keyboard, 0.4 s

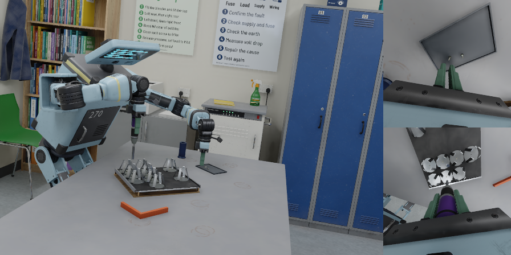R -209 403 1820, 1 100 0, 44 0 -90, 33. L 122 621 2166, 0 100 1, 2 1 -100, 9. Base. Camera 649, 2 20 98, 99 -11 0

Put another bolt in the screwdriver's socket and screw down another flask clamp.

R> x33 L> d8 f9 e1 z10
